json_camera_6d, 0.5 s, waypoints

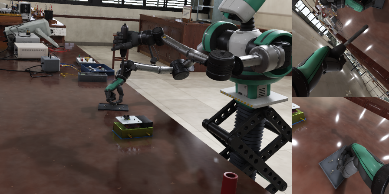R -148 42 1827, 14 99 0, -84 12 -53, 0, tips 18 40 106, 19 54 107, 7 44 67, -10 42 60, -21 40 54. L -158 -230 1613, -96 10 -27, 28 6 -96, 0, tips 36 -63 103, 20 -36 70, 5 -35 70, -9 -30 67, -21 -29 66. Base. Camera 540, 8 -96 -26
{"right": {"position": [-0.148, 0.042, 1.827], "rotation": [0.521, -0.072, -0.850, -0.841, 0.123, -0.526], "gripper": 0.000, "thumb": [0.018, 0.040, 0.106], "index": [0.019, 0.054, 0.107], "middle": [0.007, 0.044, 0.067], "ring": [-0.010, 0.042, 0.060], "little": [-0.021, 0.040, 0.054]}, "left": {"position": [-0.158, -0.230, 1.613], "rotation": [0.076, 0.993, 0.087, 0.276, 0.063, -0.959], "gripper": 0.000, "thumb": [0.036, -0.063, 0.103], "index": [0.020, -0.036, 0.070], "middle": [0.005, -0.035, 0.070], "ring": [-0.009, -0.030, 0.067], "little": [-0.021, -0.029, 0.066]}, "base": [0.000, 0.000, 0.000]}

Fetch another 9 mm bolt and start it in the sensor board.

{"right": {"position": [-0.146, 0.025, 1.822], "rotation": [0.521, -0.072, -0.850, -0.841, 0.122, -0.526], "gripper": 0.000, "thumb": [0.018, 0.042, 0.105], "index": [0.019, 0.052, 0.106], "middle": [0.007, 0.044, 0.067], "ring": [-0.010, 0.041, 0.060], "little": [-0.021, 0.041, 0.054]}, "left": {"position": [-0.157, -0.231, 1.613], "rotation": [0.082, 0.993, 0.089, 0.275, 0.064, -0.959], "gripper": 0.000, "thumb": [0.034, -0.065, 0.102], "index": [0.021, -0.044, 0.056], "middle": [0.005, -0.045, 0.056], "ring": [-0.010, -0.040, 0.051], "little": [-0.023, -0.041, 0.047]}, "base": [0.000, 0.000, 0.000]}
